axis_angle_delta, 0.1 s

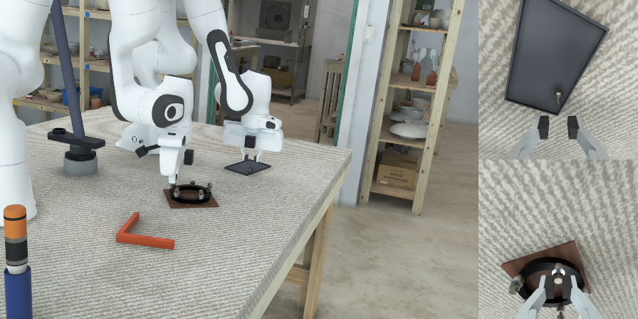R 333 -21 55, 0 0 -100, -31 95 0, 9. L 449 305 55, 0 0 -100, 99 14 0, 22. Camera 952 -1217 528, -32 90 -29, 93 36 9

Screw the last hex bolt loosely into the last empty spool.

right position: 0.0 0.0 -0.1; rotation: 0.00 0.00 -1.00 14.5; gripper: 0.6
left position: 0.0 0.0 0.0
